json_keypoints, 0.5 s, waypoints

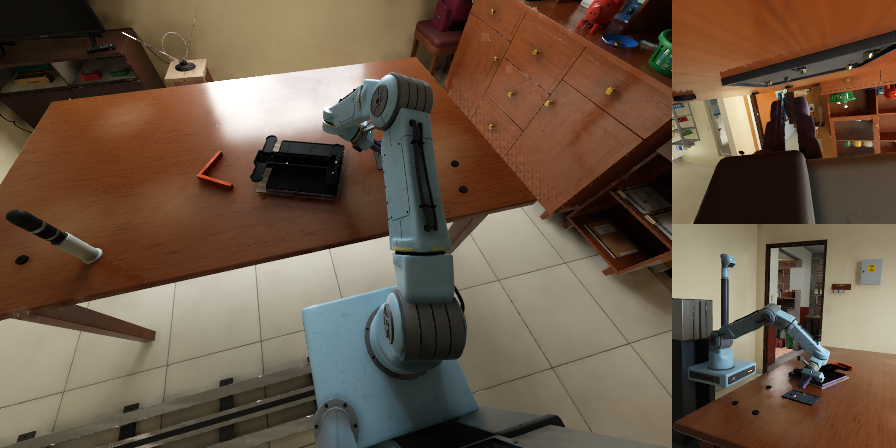R 634 -148 43, -23 -78 -59, 96 -28 0, 11. Base. Camera 7 168 641, 52 -13 -84, -24 -97 0
{"arm": {"points": [661.3, -55.3, 114.0, 618.8, -143.9, 43.3, 648.9, -152.8, 43.3]}, "base": [0.0, 0.0, 0.000]}

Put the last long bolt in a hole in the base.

{"arm": {"points": [650.0, -91.5, 86.8, 608.5, -180.7, 16.2, 638.7, -189.2, 16.2]}, "base": [0.0, 0.2, 0.000]}
